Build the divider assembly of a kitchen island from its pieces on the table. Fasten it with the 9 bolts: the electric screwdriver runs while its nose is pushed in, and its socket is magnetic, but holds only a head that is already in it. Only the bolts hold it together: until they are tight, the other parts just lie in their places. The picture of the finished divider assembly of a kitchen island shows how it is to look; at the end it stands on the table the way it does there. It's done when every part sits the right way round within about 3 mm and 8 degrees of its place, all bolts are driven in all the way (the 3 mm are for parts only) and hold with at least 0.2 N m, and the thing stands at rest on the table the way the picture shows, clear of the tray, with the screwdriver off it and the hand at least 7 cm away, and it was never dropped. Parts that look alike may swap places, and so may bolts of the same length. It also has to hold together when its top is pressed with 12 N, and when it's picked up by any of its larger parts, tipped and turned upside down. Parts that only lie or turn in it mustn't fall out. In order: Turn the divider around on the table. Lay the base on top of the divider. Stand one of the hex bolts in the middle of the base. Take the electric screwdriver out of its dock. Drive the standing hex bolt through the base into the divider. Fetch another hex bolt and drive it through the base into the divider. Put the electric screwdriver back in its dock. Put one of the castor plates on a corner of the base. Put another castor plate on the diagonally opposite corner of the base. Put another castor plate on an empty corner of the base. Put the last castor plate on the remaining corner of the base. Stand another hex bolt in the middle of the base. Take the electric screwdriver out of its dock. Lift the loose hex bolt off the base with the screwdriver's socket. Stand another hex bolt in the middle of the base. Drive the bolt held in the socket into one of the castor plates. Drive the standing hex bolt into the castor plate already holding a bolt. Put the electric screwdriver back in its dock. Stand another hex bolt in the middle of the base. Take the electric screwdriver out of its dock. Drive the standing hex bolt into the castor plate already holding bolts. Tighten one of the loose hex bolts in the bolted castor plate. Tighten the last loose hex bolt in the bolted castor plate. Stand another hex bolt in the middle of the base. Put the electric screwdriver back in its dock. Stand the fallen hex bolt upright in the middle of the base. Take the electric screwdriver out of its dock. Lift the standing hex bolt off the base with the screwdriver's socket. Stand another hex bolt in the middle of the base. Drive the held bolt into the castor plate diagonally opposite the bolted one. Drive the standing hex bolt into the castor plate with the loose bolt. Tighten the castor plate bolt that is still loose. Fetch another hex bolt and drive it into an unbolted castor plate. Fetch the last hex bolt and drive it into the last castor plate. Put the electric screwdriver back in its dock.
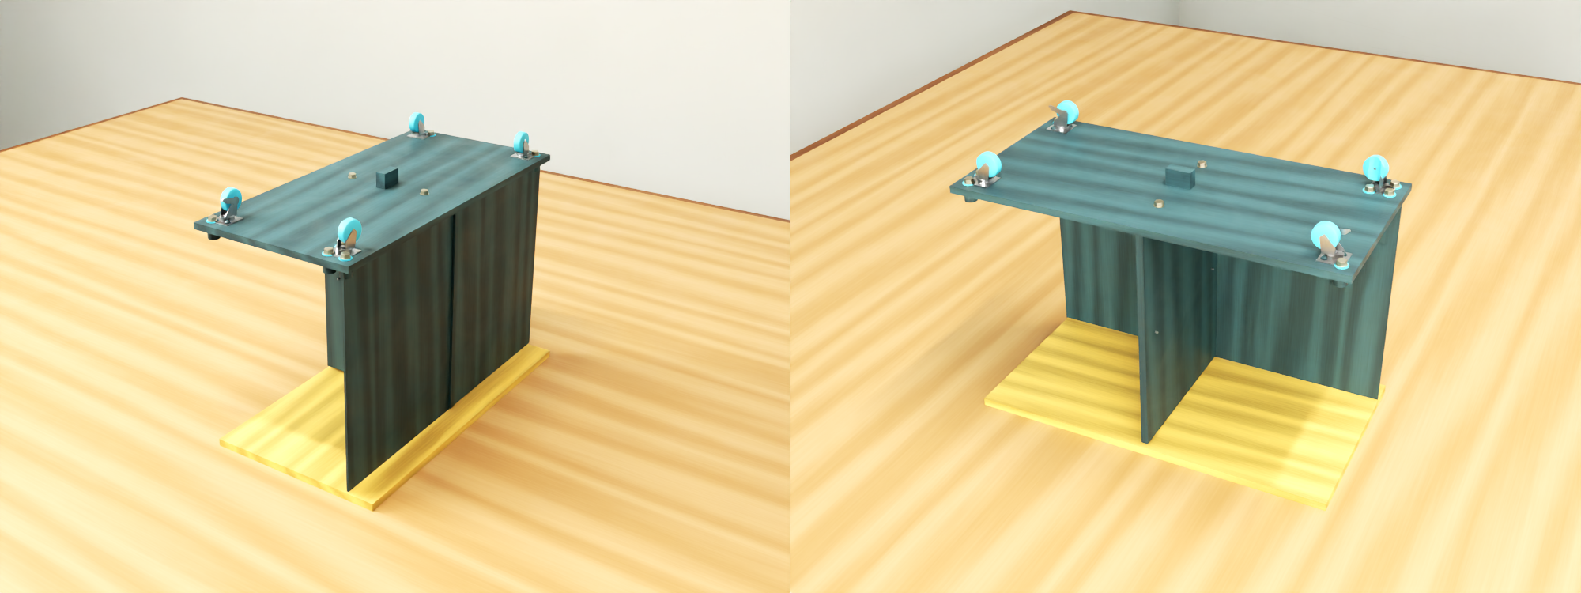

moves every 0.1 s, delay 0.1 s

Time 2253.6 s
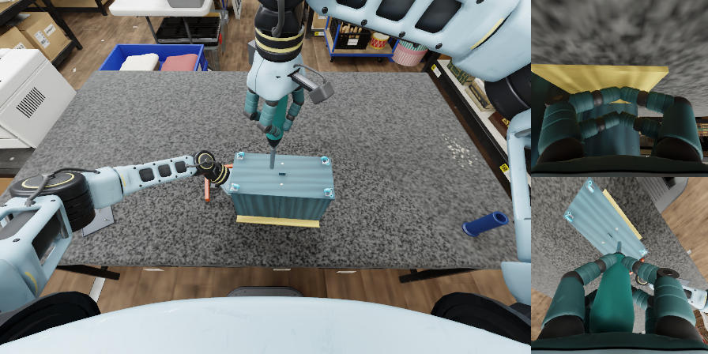C558 R504568324503600502429503429005t522489628i519510628m481504626r481492627e576530301 L489665336567574496506500600000t519506608i519494607m481494608r481506608e409583288 E500558

R572496506 L444480501
R571496506 L442478502
R569497507 L449476503500500507500i500503498r500497498
R568498507 L460474503501501520500t500499500i500501500m500501499r500499499
